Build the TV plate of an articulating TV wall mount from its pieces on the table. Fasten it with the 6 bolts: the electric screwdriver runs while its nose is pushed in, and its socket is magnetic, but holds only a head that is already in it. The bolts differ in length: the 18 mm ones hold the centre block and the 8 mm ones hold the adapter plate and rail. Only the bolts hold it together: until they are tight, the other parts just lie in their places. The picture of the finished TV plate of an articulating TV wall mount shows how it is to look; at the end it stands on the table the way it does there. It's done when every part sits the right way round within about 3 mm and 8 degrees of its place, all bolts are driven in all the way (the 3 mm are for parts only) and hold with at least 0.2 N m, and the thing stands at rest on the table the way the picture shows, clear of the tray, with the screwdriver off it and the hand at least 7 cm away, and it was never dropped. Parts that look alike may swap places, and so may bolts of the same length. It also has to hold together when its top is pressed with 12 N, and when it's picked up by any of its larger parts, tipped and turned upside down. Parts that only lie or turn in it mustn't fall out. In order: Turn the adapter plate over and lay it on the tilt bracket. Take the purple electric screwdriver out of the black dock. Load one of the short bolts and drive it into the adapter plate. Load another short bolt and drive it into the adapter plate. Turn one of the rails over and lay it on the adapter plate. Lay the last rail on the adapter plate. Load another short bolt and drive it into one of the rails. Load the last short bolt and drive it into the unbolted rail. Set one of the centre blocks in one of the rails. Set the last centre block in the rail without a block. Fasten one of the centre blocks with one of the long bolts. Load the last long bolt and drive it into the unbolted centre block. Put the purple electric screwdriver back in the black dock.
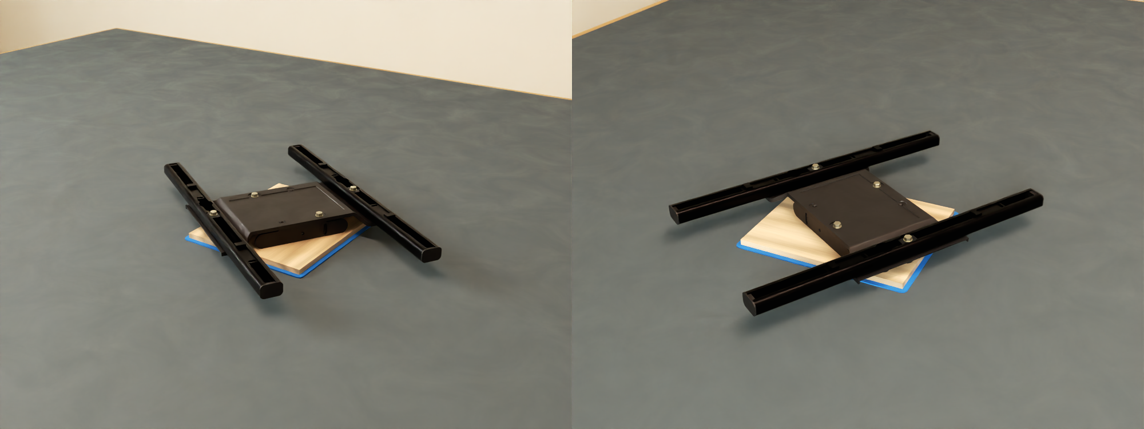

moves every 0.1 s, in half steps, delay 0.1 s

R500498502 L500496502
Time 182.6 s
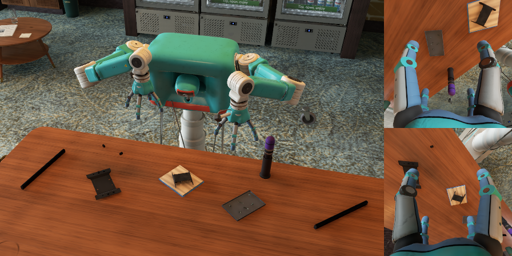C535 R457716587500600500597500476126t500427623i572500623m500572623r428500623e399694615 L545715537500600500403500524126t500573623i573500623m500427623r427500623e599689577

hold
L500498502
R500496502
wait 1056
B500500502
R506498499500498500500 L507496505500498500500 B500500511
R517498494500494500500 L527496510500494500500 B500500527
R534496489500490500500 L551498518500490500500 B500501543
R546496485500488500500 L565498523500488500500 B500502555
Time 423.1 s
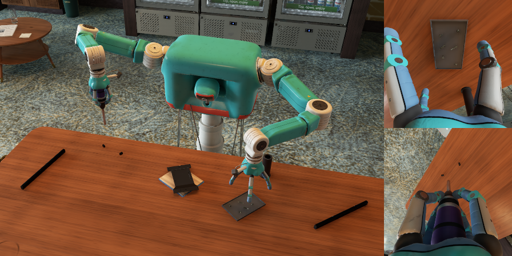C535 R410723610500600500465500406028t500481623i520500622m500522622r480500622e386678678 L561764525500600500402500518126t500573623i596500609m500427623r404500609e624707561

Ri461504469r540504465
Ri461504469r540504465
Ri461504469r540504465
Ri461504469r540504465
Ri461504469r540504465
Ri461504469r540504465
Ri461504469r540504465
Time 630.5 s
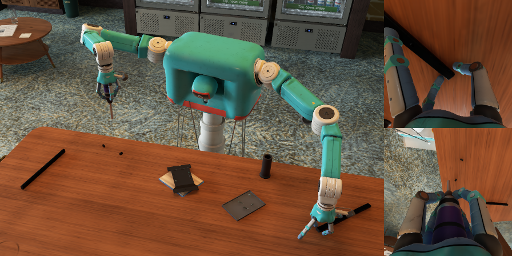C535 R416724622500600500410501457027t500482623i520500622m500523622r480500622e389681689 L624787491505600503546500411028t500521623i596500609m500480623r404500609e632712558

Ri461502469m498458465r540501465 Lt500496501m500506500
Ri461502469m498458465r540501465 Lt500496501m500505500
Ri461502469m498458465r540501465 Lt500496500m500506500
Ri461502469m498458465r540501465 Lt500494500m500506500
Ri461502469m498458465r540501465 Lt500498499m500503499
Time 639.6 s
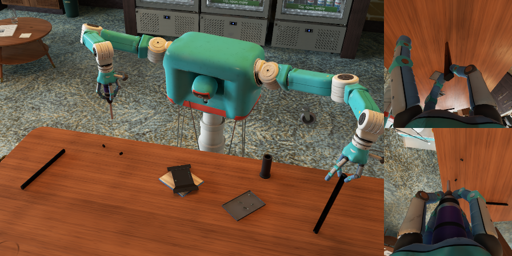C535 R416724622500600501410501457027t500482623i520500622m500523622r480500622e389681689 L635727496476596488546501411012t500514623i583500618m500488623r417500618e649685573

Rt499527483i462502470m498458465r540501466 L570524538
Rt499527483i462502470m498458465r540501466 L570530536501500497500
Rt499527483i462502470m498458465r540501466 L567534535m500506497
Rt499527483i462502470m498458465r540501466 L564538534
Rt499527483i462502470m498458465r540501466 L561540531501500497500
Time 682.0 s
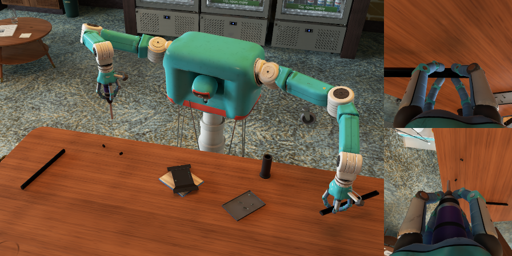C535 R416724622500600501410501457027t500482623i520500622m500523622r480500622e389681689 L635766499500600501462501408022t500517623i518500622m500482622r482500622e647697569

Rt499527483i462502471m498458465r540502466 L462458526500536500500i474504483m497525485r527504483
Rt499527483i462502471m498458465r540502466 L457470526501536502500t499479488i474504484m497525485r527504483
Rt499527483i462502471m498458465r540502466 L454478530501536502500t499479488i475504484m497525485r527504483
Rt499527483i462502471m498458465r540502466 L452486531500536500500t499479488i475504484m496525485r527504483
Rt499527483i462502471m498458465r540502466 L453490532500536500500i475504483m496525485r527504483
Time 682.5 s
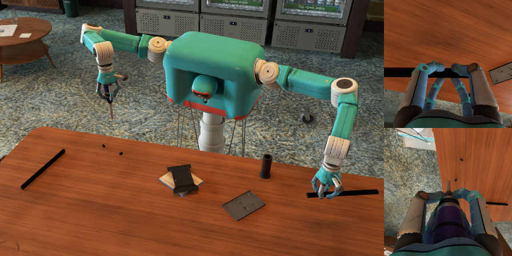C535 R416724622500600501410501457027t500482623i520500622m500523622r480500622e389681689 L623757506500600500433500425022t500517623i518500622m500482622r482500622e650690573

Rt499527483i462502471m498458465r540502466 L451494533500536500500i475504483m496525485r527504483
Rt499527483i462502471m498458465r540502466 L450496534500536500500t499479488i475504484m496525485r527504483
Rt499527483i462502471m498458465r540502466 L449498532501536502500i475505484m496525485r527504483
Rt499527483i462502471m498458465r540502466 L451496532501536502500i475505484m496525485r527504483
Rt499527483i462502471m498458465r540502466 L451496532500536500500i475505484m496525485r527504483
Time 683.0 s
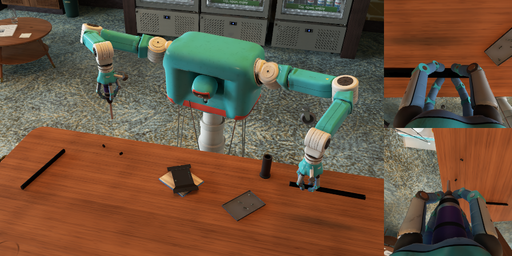C535 R416724622500600500410501457027t500482623i520500622m500523622r480500622e389681689 L610756515500600500412500452022t500517623i518500622m500482622r482500622e650689574

Rt499527483i462502471m498458465r540502466 L451494532500536500500i475505484m496525485r527505483
Rt499527483i462502471m498458465r540502466 L449496532500536500500t499479487i475505484m496525485r527505483
Rt499527483i462502471m498458465r540502466 L449496532500536500500t499479487i475505484m496525485r527505483
Rt499527483i462502471m498458465r540502466 L451496533500536500500i475505484m496525485r527505483
Rt499527483i462502471m498458465r540502466 L450498534500536500500t499479488i475505485m496525485r527505483
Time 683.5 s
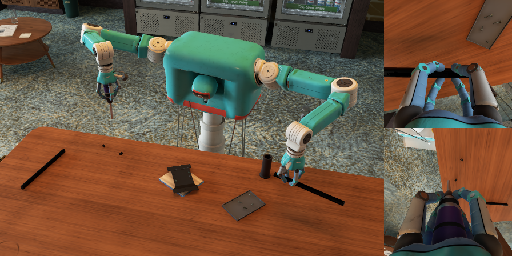C535 R416724622500600500410501457027t500482623i520500622m500523622r480500622e389681689 L596756524500600500401500485022t500517622i518500622m500482622r482500622e649690572

Rt499527483i462502471m498458465r540502466 L450496534500536500500t499479488i475505485m496525485r527505483
Rt499527483i462502471m498458465r540502466 L449496532500536500500t499479488i475505485m496525485r527505483
Rt499527483i462502471m498458465r540502466 L449496532500536500500t499479488i475505485m496525485r527505483
Rt499527483i462502471m498458465r540502466 L451496533502536499500t499479488i475505485m496525485r527505483e479508479
Rt499527483i462502471m498458465r540502466 L450496534501536502500t499479488i475505485m496525485r527505483
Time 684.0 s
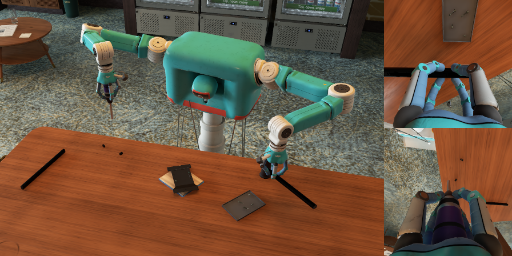C535 R416724622500600500410501457027t500482623i520500622m500523622r480500622e389681689 L582756532500600500402500519022t500517622i518500622m500482622r482500622e645694567

R501496502t499527483i462502471m498458465r540502466 L451498533501536502500t499479488i475505485m496525485r527505483
Rt499527483i462502471m498458465r540502466 L450498534500536500500t499479488i475505485m496525485r527505483
Rt499527483i462502471m498458465r540502466 L450496534500536500500t499479488i475505485m496525485r527505483
Rt499527483i462502471m498458465r540502466 L450496534500536500500t499479488i475505485m496525485r527505483
Rt499527483i462502471m498458465r540502466 L451496532500536500500t499479488i475505485m496525485r527505483
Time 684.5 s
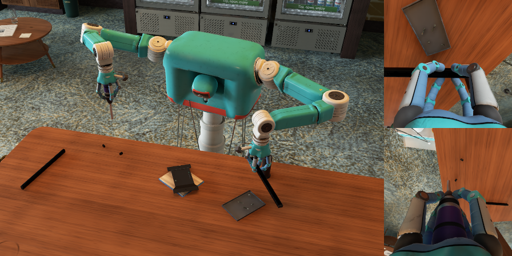C535 R416724622500600501410501457027t500482623i520500622m500523622r480500622e389681689 L569756541500600501413500549022t500517622i518500622m500482622r482500622e638698561

Rt499527483i462502471m498458465r540502466 L449496532500536500500t499479488i475505485m496525485r527505483
Rt499527483i462502471m498458465r540502466 L449496532500536500500t499479488i475505485m496525485r527505483
Rt499527483i462502471m498458465r540502466 L449496532498536501500t499479488i476505485m496525485r527505483
Rt499527483i462502471m498458465r540502466 L450498534498536501500t499479488i476505485m496525485r527505483
Rt499527483i462502471m498458465r540502466 L450496534500536500500t499479488i476505485m496525485r527505483
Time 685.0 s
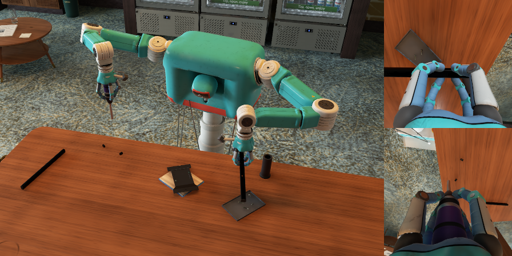C535 R416724622500600500410501457027t500482623i520500622m500523622r480500622e389681689 L554756550500600500437500578022t500517622i518500622m500482622r482500622e626703554

Rt499527483i462502471m498458465r540502466 L449496532500536500500t499479488i476505485m496525485r527505483
Rt499527483i462502471m498458465r540502466 L451496532500536500500t499479488i476505485m496525485r527505483
Rt499527483i462502471m498458465r540502466 L451496533500536500500t499479488i476505485m496525485r527505483
Rt499527483i462502471m498458465r540502466 L450496534501534502500t499479488i476505485m496525485r527505483
Rt499527483i462502471m498458465r540502466 L450496534501536502500t499479488i476505485m496525485r527505483
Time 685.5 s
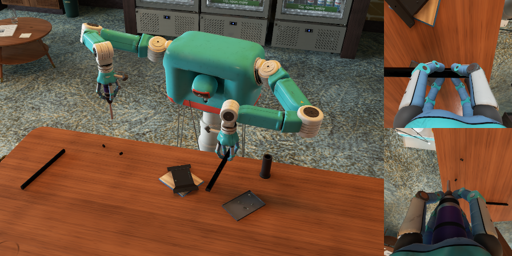C535 R416724622500600500410501457027t500482623i520500622m500523622r480500622e389681689 L540756559501600500468500595022t500517622i518500622m500482622r482500622e611707548

Rt499527483i462502471m498458465r540502466 L450496534500536500500t499479488i476505485m496525485r527505483
Rt499527483i462502471m498458465r540502466 L449496532500536500500t499479488i476505485m496525485r527505483
Rt499527483i462502471m498458465r540502466 L450496534500536500500t499479488i476505485m496525485r527505483
Rt499527483i462502471m498458465r540502466 L451496533498536501500t499479488i476505485m496525485r527505483
Rt499527483i462502471m498458465r540502466 L451496533499536503500t499479488i476505485m496525485r527505483
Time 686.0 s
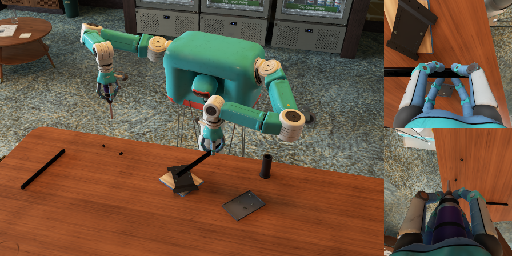C535 R416724622500600500410501457027t500482623i520500622m500523622r480500622e389681689 L525756568501600500501500600022t500517622i518500622m500482622r482500622e594709546

Rt499527483i462502471m498458465r540502466 L451498533501536502500t499479488i476505485m496525485r527505483
Rt499527483i462502471m498458465r540502466 L456506529500536500500t499479487i476505485m496525485r527505483
Rt499527483i462502471m498458465r540502466 L463518524500536500500t499479487i476505485m496525485r527505483
Rt499527483i462502471m498458465r540502466 L473536519500536500500t499479488i476505485m495525485r527505483
Rt499527483i462502471m498458465r540502466 L481550515498534501500t499480488i476505485m495525485r527505483
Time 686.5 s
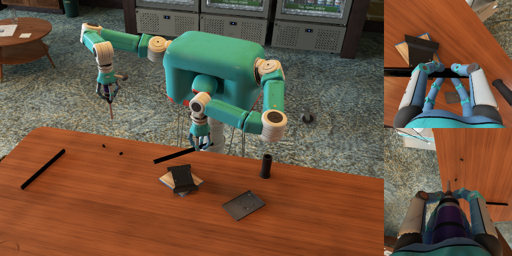C535 R416724622500600500410501457027t500482623i520500622m500523622r480500622e389681689 L513758576501600500535500594022t500517622i518500622m500482622r482500622e579710547

Rt499527483i462502471m498458465r540502466 L487560510498526501500t499480488i476505485m495525485r527505483
Rt499527483i462502471m498458465r540502466 L491564509501518502500t499479488i476505486m495525485r527505483
Rt499527483i462502471m498458465r540502466 L495556504501510502500t499479488i476505486m495525485r527505483
Rt499527483i462502471m498458465r540502466 L501544502t499479488i476505486m495525485r527505483
Rt499527483i462502471m498458465r540502466 L501522502t499480488i476505486m495525485r528505483
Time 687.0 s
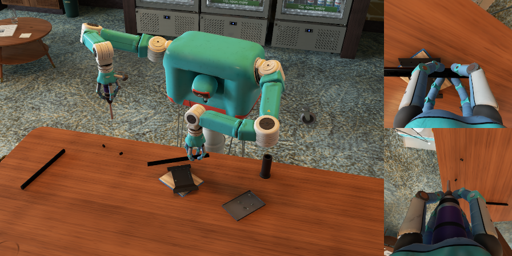C535 R416724622500600500410501457027t500482623i520500622m500523622r480500622e389681689 L509775578500600500555500584022t500517622i518500622m500482622r482500622e576719549

Rt499527483i462502471m498458465r540502466 L501506502t499480488i476505486m495525485r528505483
Rt499527483i462502471m498458465r540502466 Lt499479488i476505486m495525485r527505483
Rt499527483i462502471m498458465r540502466 Lt499479488i476505486m495525485r527505483
Rt499527483i462502471m498458465r540502466 Lt499480488i476505486m495525485r527505483
Rt499527483i462502471m498458465r540502466 Lt499480488i476505486m495525485r528505483
Rt499527483i462502471m498458465r540502466 Lt499480488i476505486m495525485r528505483
Rt499527483i462502471m498458465r540502466 Lt499479488i476505486m495525485r527505483
Rt499527483i462502471m498458465r540502466 Lt499479488i476505486m495525485r527505483
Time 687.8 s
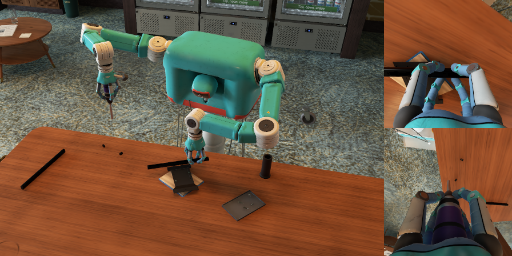C535 R416724622500600500410501457027t500482623i520500622m500523622r480500622e389681689 L509778578500600500555500584022t500517622i518500622m500482622r482500622e576720550

Rt499527483i462502471m498458465r540502466 Lt499480488i477505486m495525485r528505483
Rt499527483i462502471m498458465r540502466 Lt499480488i477505486m495525485r528505483
Rt499527483i462502471m498458465r540502466 Lt499480488i477505486m495525485r528505483
Rt499527483i462502471m498458465r540502466 Lt499480488i477505486m495525485r527505483
Rt499527483i462502471m498458465r540502466 Lt499480488i477505486m495525485r528505483
Rt499527483i462502471m498458465r540502466 Lt499480488i477505486m495525485r528505483
Rt499527483i462502471m498458465r540502466 Lt499480488i477505486m495524485r528505483
Rt499527483i462502471m498458465r540502466 Lt499480488i477505486m495524485r528505483
Rt499527483i462502471m498458465r540502466 Lt499480488i477505486m495524485r528505483
Rt499527483i462502471m498458465r540502466 Lt499480488i477505486m495524485r528505483
Rt499527483i462502471m498458465r540502466 Lt499480488i477505486m495524485r528505483
Rt499527483i462502471m498458465r540502466 Lt499480488i477505486m495524485r528505483
Rt499527483i462502471m498458465r540502466 Lt499480488i477505486m495524486r528505483
Rt499527483i462502471m498458465r540502466 Lt499480488i477505486m495524486r528505483
Rt499527483i462502471m498458465r540502466 Lt499480488i477505487m495524486r528505483
Rt499527483i462502471m498458465r540502466 Lt499480488i477505487m495524486r528505483
Rt499527483i462502471m498458465r540502466 Lt499480488i477505487m495524486r528505483
Rt499527483i462502471m498458465r540502466 Lt499480488i477505486m495524486r528505483
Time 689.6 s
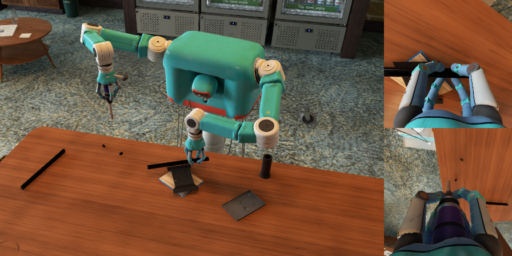C535 R416724622500600500410501457027t500482623i520500622m500523622r480500622e389681689 L509778578500600500555500584022t500517622i518500622m500482622r482500622e576720550

Rt499527483i462502471m498458465r540502466 Lt499480488i477505486m495524486r528505483
Rt499527483i462502471m498458465r540502466 Lt499480488i477505486m495524486r528505483
Rt499527483i462502471m498458465r540502466 Lt499480488i477505486m495524486r528505483
Rt499527483i462502471m498458465r540502466 Lt499480488i477505487m495524486r528505483
Rt499527483i462502471m498458465r540502466 Lt499480488i477505487m495524486r528505483
Rt499527483i462502471m498458465r540502466 Lt499480488i477505487m495524486r528505483
Rt499527483i462502471m498458465r540502466 Lt499480488i477505486m495524486r528505483
Rt499527483i462502471m498458465r540502466 Lt499480488i477506486m495524486r528505483
Rt499527483i462502471m498458465r540502466 Lt499480488i477506487m495524486r528505483
Rt499527483i462502471m498458465r540502466 Lt499480488i477506487m495524486r528505483
Rt499527483i462502471m498458465r540502466 Lt499480488i477506487m495524486r528505483
Rt499527483i462502471m498458465r540502466 Lt499480488i477506487m495524486r528505483
Rt499527483i462502471m498458465r540502466 Lt499480488i477506487m494524486r528505483
Rt499527483i462502471m498458465r540502466 Lt499480488i477506487m494524486r528505483
Rt499527483i462502471m498458465r540502466 Lt499480488i477506487m494524486r528505483
Rt499527483i462502471m498458465r540502466 Lt499480488i477506487m494524486r528505483
Rt499527483i462502471m498458465r540502466 Lt499480488i477506487m494524486r528505483
Rt499527483i462502471m498458465r540502466 Lt499480488i477506487m494524486r528505483
Rt499527483i462502471m498458465r540502466 Lt499480488i477506487m494524486r528505483
Rt499527483i462502471m498458465r540502466 Lt499480488i477506487m494524486r528505483
Rt499527483i462502471m498458465r540502466 Lt499480488i477506487m494524486r528505483
Rt499527483i462502471m498458465r540502466 Lt499480488i477506487m494524486r528505483
Rt499527483i462502471m498458465r540502466 Lt499480488i477506487m494524486r528505483
Rt499527483i462502471m498458465r540502466 Lt499480488i477506487m494524486r528505483
Rt499527483i462502471m498458465r540502466 Lt499480488i477506487m494524486r528505483
Rt499527483i462502471m498458465r540502466 Lt499480488i477506487m494524486r528505483
Rt499527483i462502471m498458465r540502466 Lt499480488i477506487m494524486r528505483
Rt499527483i462502471m498458465r540502466 Lt499480488i477506487m494524486r528506483
Rt499527483i462502471m498458465r540502466 Lt499480488i477506487m494524486r528506483
Rt499527483i462502471m498458465r540502466 Lt499480488i477506487m494524486r528506483
Rt499527483i462502471m498458465r540502466 Lt499480488i477506487m494524486r528506483
Rt499527483i462502471m498458465r540502466 Lt499480488i477506487m494524486r528506483
Rt499527483i462502471m498458465r540502466 Lt499480488i478506487m494524486r528506483
Rt499527483i462502471m498458465r540502466 Lt499480488i478506487m494524486r528506483
Rt499527483i462502471m498458465r540502466 Lt499480488i478506487m494524486r528506483
Rt499527483i462502471m498458465r540502466 Lt499480488i478506487m494524486r528506483
Rt499527483i462502471m498458465r540502466 Lt499480488i478506487m494524486r528506483
Rt499527483i462502471m498458465r540502466 Lt499480488i478506487m494523486r528506483
Rt499527483i462502471m498458465r540502466 Lt499480488i478506487m494523486r528506483
Rt499527483i462502471m498458465r540502466 Lt499480488i478506487m494523486r528506483
Rt499527483i462502471m498458465r540502466 Lt499480488i478506487m494523486r528506483
Rt499527483i462502471m498458465r540502466 Lt499480488i478506487m494523486r528506483
Rt499527483i462502471m498458465r540502466 Lt499480488i478506487m494523486r528506483
Rt499527483i462502471m498458465r540502466 Lt499480488i478506487m494523486r528506483
Rt499527483i462502471m498458465r540502466 Lt499480488i478506487m494523486r528506483
Rt499527483i462502471m498458465r540502466 Lt499480488i478506487m494523486r528506483
Rt499527483i462502471m498458465r540502466 Lt499480488i478506487m494523486r528506483
Rt499527483i462502471m498458465r540502466 Lt499480488i478506487m494523486r528506482
Rt499527483i462502471m498458465r540502466 Lt499480488i478506487m494523486r528506482
Rt499527483i462503471m498458465r540502466 Lt499480488i478506487m494523486r528506482
Rt499527483i462503471m498458465r540502466 Lt499480488i478506487m494523486r528506482
Rt499527483i462503471m498458465r540502466 Lt499480488i478506487m494523486r528506482
Rt499527483i462503471m498458465r540502466 Lt499480488i478506487m494523486r528506482
Rt499527483i462503471m498458465r540502466 Lt499480488i478506487m494523486r528506482
Rt499527483i462503471m498458465r540502466 Lt499480488i478506487m494523486r528506482
Rt499527483i462503471m498458465r540502466 Lt499480488i478506487m494523486r528506482
Rt499527483i462503471m498458465r540502466 Lt499480488i478506487m494523486r528506482
Rt499527483i462503471m498458465r540502466 Lt499480488i478506487m494523486r528506482
Rt499527483i462503471m498458465r540502466 Lt499480488i478506487m494523486r528506482
Rt499527483i462503471m498458465r540502466 Lt499480488i478506487m494523486r528506482
Rt499527483i462503471m498458465r540502466 Lt499480488i478506487m494523486r528506482
Rt499527483i462503471m498458465r540502466 Lt499480488i478506487m494523486r528506482
Rt499527483i462503471m498458465r540502466 Lt499480488i478506487m494523486r528506482
Rt499527483i462503471m498458465r540502466 Lt499480488i478506487m494523486r528506482
Rt499527483i462503471m498458465r540502466 Lt499480488i478506487m494523486r528506482
Rt499527483i462503471m498458465r540502466 Lt499480488i478506487m494523486r528506482
Rt499527483i462503471m498458465r540502466 Lt499480488i478506487m493523486r528506482
Rt499527483i462503471m498458465r540502466 Lt499480488i478506487m493523486r528506482
Rt499527483i462503471m498458465r540502466 Lt499480488i478506487m493523486r528506482
Rt499527483i462503471m498458465r540502466 Lt499480488i478507487m493523486r528506482
Rt499527483i462503471m498458465r540502466 Lt499480488i478507487m493523486r528506482
Rt499527483i462503471m498458465r540502466 Lt499480488i478507487m493523486r528506482
Rt499527483i462503471m498458465r540502466 Lt499480488i478507487m493523486r528506482
Rt499527483i462503471m498458465r540502466 Lt499480488i478507487m493523486r528506482
Rt499527483i462503471m498458465r540502466 Lt499480488i478507487m493523486r528506482
Rt499527483i462503471m498458465r540502466 Lt499480488i478507487m493523486r528506482
Rt499527483i462503471m498458465r540502466 Lt499480488i478507487m493523486r528506482
Rt499527483i462503471m498458465r540502466 Lt499480488i478507487m493523486r528506482
Rt499527483i462503471m498458465r540502466 Lt499480488i478507487m493523486r528506482
Rt499527483i462503471m498458465r540502466 Lt499480488i478507487m493523486r528506482
Rt499527483i462503471m498458465r540502465 Lt499480488i478507487m493523486r528506482
Rt499527483i462503471m498458465r540502465 Lt499480488i478507487m493523486r528506482
Rt499527483i462503471m498458465r540502466 Lt499480488i478507487m493523486r528506482
Rt499527483i462503471m498458465r540502466 Lt499480488i479507487m493523486r528506482
Rt499527483i462503471m498458465r540502466 Lt499480488i479507487m493523486r528506482
Rt499527483i462503471m498458465r540502465 Lt499480489i479507488m493523487r528506483
Rt499527483i462503471m498458465r540502465 Lt499480489i479507488m493523487r528506483
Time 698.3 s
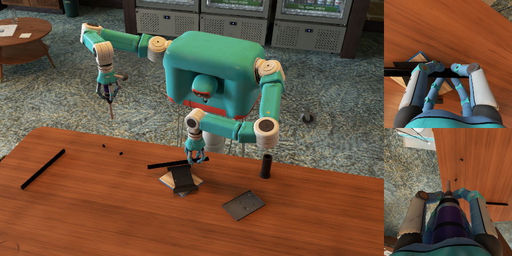C535 R416724622500600500410501457027t500482623i520500622m500523622r480500622e389681689 L509778578500600500555500584022t500517622i518500622m500482622r482500622e576720550

Rt499527483i462503471m498458465r540502466 Lt499480488i479507488m493523487r528506482
Rt499527483i462503471m498458465r540502466 Lt499480488i479507488m493523487r528506483
Rt499527483i462503471m498458465r540502466 Lt499480488i479507488m493523487r528506483
Rt499527483i462503471m498458465r540502465 Lt499480488i479507488m493523487r528506483
Rt499527483i462503471m498458465r540502465 Lt499480488i479507488m493523487r528506482
Rt499527483i462503471m498458465r540502466 Lt499480488i479507488m493523487r528506482
Rt499527483i462503471m498458465r540502466 Lt499480488i479507488m493523487r528506482
Rt499527483i462503471m498458465r540502466 Lt499480488i479507488m493523487r528506483
Rt499527483i462503471m498458465r540502465 Lt499480488i479507488m493523487r528506482
Rt499527483i462503471m498458465r540502465 Lt499480488i479507488m493523487r528506482
Rt499527483i462503471m498458465r540502466 Lt499480488i479507488m493523487r528506482
Rt499527483i462503471m498458465r540502466 Lt499480488i479507488m493523487r528506482
Rt499527483i462503471m498458465r540502466 Lt499480488i479507488m493523487r528506482
Rt499527483i462503471m498458465r540502465 Lt499480488i479507488m493522487r528507482
Rt499527483i462503471m498458465r540502465 Lt499480488i479507488m493522487r528507482
Rt499527483i462503471m498458465r540502466 Lt499480488i479507488m493522487r528507482
Rt499527483i462503471m498458465r540502466 Lt499480488i479507488m493522487r528507482
Rt499527483i462503471m498458465r540502466 Lt499480488i479507488m493522487r528507482
Rt499527483i462503471m498458465r540502465 Lt499480488i479507488m493522487r528507482
Rt499527483i462503471m498458465r540502465 Lt499480488i479507488m493522487r528507482
Rt499527483i462503471m498458465r540502466 Lt499480488i479507488m493522487r528507482
Rt499527483i462503471m498458465r540502466 Lt499480488i479507488m493522487r528507482
Rt499527483i462503471m498458465r540502466 Lt499480488i479507488m493522487r528507482
Rt499527483i462503471m498458465r540502465 L503502503499498498500t499480488i479507488m493522487r528507482
Rt499527483i462503471m498458465r540502465 L503510503500496496500t499480488i479507488m493522487r528507482
Rt499527483i462503471m498458465r540502466 L503514503t499480488i479507488m493522487r528507482
Rt499527483i462503471m498458465r540502466 L503512503499498498500t499480488i479507488m493522487r528507482
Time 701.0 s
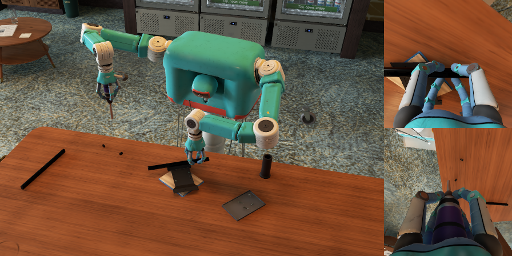C535 R416724622500600500410501457027t500482623i520500622m500523622r480500622e389681689 L510780578502600500554499584022t500517622i518500622m500482622r482500622e575721550

Rt499527483i462503471m498458465r540502466 L503510503t499480488i479507488m493522487r528507482
Rt499527483i462503471m498458465r540502465 L502508504t499480488i479507488m493522487r528507482
Rt499527483i462503471m498458465r540502465 L501504502t499480488i480507489m493522487r528507482
Rt499527483i462503471m498458465r540502466 L501498497t499480488i480507489m493522487r528507482
Rt499527483i462503471m498458465r540502466 Lt499480488i480507489m493522487r528507482
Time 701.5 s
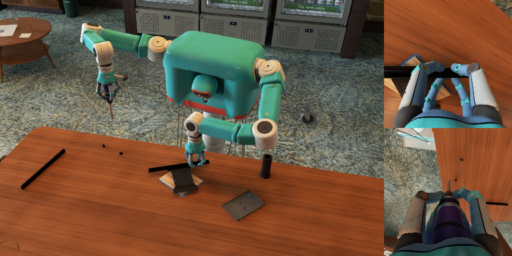C535 R416724622500600500410501457027t500482623i520500622m500523622r480500622e389681689 L510783578502600500553499585022t500517622i518500622m500482622r482500622e575723551

Rt499527483i462503471m498458465r540502466 L504496498t499480488i479507489m493522487r528507482
Rt499527483i462503471m498458465r540502465 L504496500t499480488i479507489m493522487r528507482
Rt499527483i462503471m498458465r540502465 L505496502t499480488i479507488m493522487r528507482
Rt499527483i462503471m498458465r540502466 L503496503t499480488i479507488m493522487r528507482
Rt499527483i462503471m498458465r540502466 Lt499480488i479508488m493522487r528507482
Rt499527483i462503471m498458465r540502466 L502496504t499480488i479508488m493522487r528507482
Rt499527483i462503471m498458465r540502465 L500496504t499480488i479508488m493522487r528507482
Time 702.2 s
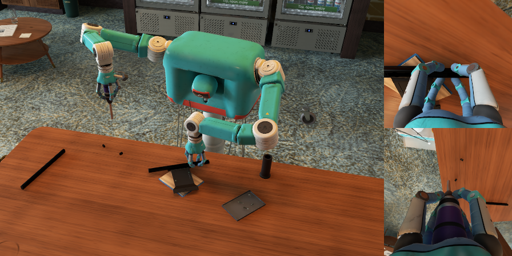C535 R416724622500600500410501457027t500482623i520500622m500523622r480500622e389681689 L510783578502600500553499585022t500517622i518500622m500482622r482500622e575723551

Rt499527483i462503471m498458465r540502465 Lt499480488i479508488m493522487r528507482
Rt499527483i462503471m498458465r540502466 L498498501t499480488i480508489m493522487r528507482
Rt499527483i462503471m498458465r540502466 Lt499480488i480508489m493522487r528507482
Rt499527483i462503471m498458465r540502465 L500498500t499480488i480508489m492522488r528507482
Rt499527483i462503471m498458465r540502465 L502498499t499480488i480508489m492522488r528507482
Rt499527483i462503471m498458465r540502466 Lt499480488i480508489m492522488r528507482
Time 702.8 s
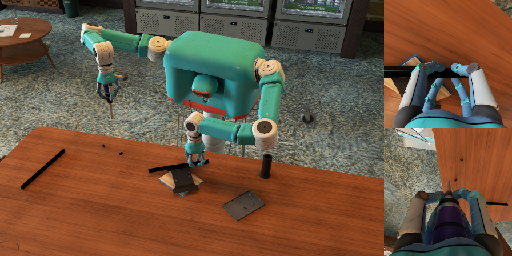C535 R416724622500600500410501457027t500482623i520500622m500523622r480500622e389681689 L510783578503600500553499585022t500517622i518500622m500482622r482500622e575723551

Rt499527483i462503471m498458465r540502466 L503496501t499480488i480508489m492522488r528507482
Rt499527483i462503471m498458465r540502465 L504496500t498480488i480508489m492522488r528507482
Rt499527483i462503471m498458465r540502465 L503496501t498480488i480508489m492522488r528507482
Rt499527483i462503471m498458465r540502466 L503496503t498480488i480508489m492522488r528507482
Rt499527483i462503471m498458465r540502466 Lt498480488i480508489m492522488r528507482
Rt499527483i462503471m498458465r540502465 L501496502t498480488i480508489m492522488r528507482
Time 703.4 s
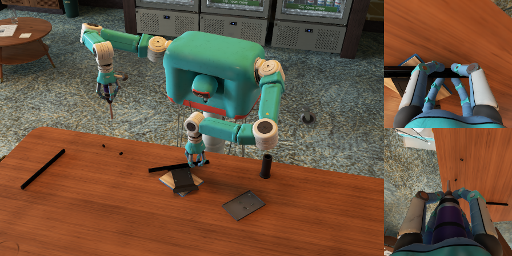C535 R416724622500600500410501457027t500482623i520500622m500523622r480500622e389681689 L510783578502600500553499585022t500517622i518500622m500482622r482500622e575723551

Rt499527483i462503471m498458465r540502465 Lt498480488i480508489m492522488r528507482
Rt499527483i462503471m498458465r540502466 Lt498480488i480508489m492522488r528507482
Rt499527483i462503471m498458465r540502466 Lt498480488i480508489m492522488r528507482
Rt499527483i462503471m498458465r540502465 Lt498480488i480508489m492522488r528507482
Rt499527483i462503471m498458465r540502465 Lt498480488i480508489m492522488r528507482
Rt499527483i462503471m498458465r540502465 Lt498480488i480508489m492522488r528507482
Rt499527483i462503471m498458465r540502466 Lt498480488i480508489m492521488r528507482
Rt499527483i462503471m498458465r540502466 Lt498480488i480508489m492521488r528507482
Rt499527483i462503471m498458465r540502465 Lt498480488i480508489m492521488r528507482
Rt499527483i462503471m498458465r540502465 Lt498480488i480508489m492521488r528507482
Rt499527483i462503471m498458465r540502466 Lt498480488i480508489m492521488r528507482
Rt499527483i462503471m498458465r540502466 Lt498480489i481508490m492521489r527507483
Rt499527483i462503471m498458465r540502465 L501498502t499483490i485508492m492517491r524507486
Rt499527483i462503471m498458465r540502465 L501500502t499485492i487507494m493515493r521507489
Rt499527483i462503471m498458465r540502466 Lt499486493i488507495m494513494r519506490
Rt499527483i462503471m498458465r540502466 Lt499487494i489506495m494512494r517506491
Rt499527483i462503471m498458465r540502465 Lt499488495i490506496m494512495r517506492
Rt499527483i462503471m498458465r540502465 L501498502t499488494i490506496m494511495r516505492
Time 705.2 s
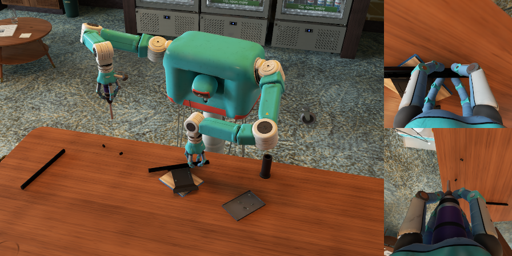C535 R416724622500600500410501457027t500482623i520500622m500523622r480500622e389681689 L510783578502600500553499585023t500518623i518500622m500481622r481500622e575723551

Rt499527483i462503471m498458465r540502466 Lt499488494i491505496m495511495r516505492
Rt499527483i462503471m498458465r540502466 Lt499489494i491505496m495511495r515505492
Rt499527483i462503471m498458465r540502465 Lt499489495i491505497m495510496r515505493
Rt499527483i462503471m498458465r540502465 Lt499489495i491505497m495510496r515505493
Rt499527483i462503471m498458465r540502465 Lt499489495i491505497m495510496r515505493
Rt499527483i462503471m498458465r540502466 Lt499489495i491505496m495510496r515505493
Rt499527483i462503471m498458465r540502466 Lt499489495i491505496m495510496r515505493
Rt499527483i462503471m498458465r540502465 Lt499489495i491505496m495510496r515505493
Rt499527483i462503471m498458465r540502465 Lt499489495i492505496m495510496r515505493
Rt499527483i462503471m498458465r540502466 Lt499489495i492505496m495510496r515505493
Rt499527483i462503471m498458465r540502466 Lt499489495i492505497m495510496r515505493
Rt499527483i462503471m498458465r540502465 Lt499489495i492505497m495510496r514505493
Rt499527483i462503471m498458465r540502465 Lt499489495i492505497m495510496r514505493
